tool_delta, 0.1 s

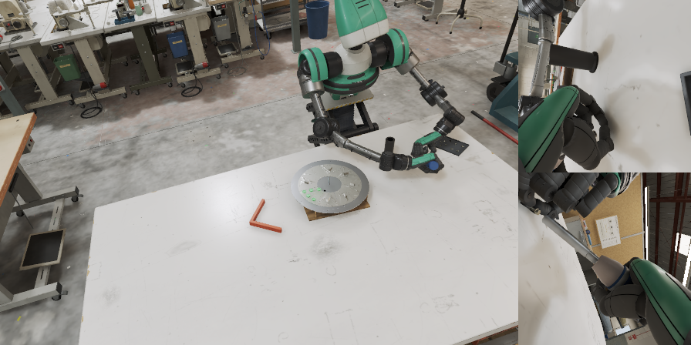R 593 1012 1044, 67 58 -46, 74 -55 39, 0, tips 36 65 102, 20 36 71, 5 35 72, -9 30 67, -21 29 66. L 573 1064 1188, -11 85 -52, 98 0 -21, 0, tips 18 -39 106, 19 -52 107, 7 -45 63, -10 -43 56, -22 -41 51. Base. Camera 1064, -8 66 75, 99 13 0

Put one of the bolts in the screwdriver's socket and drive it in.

R500500499500500500500t498509493i501509486m500506480r499509481l499510482 L500500500t500497499i502507495m500500500r500500500l501501500
